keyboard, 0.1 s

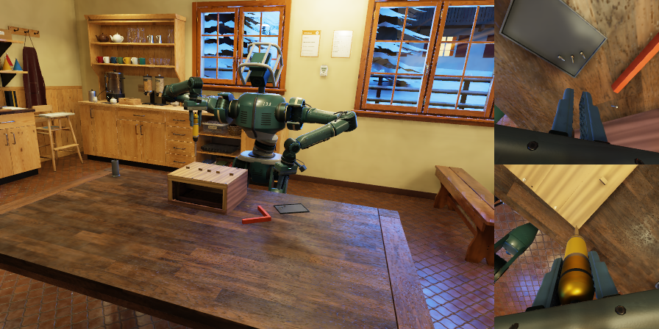R -260 253 1654, 0 100 0, -82 0 -58, 31. L 183 498 1423, -17 98 9, -79 -8 -61, 9. Base. Camera 1369, 1 27 96, 100 -5 0

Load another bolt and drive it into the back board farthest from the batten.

R> x31 L> f11 w1 q9 l2
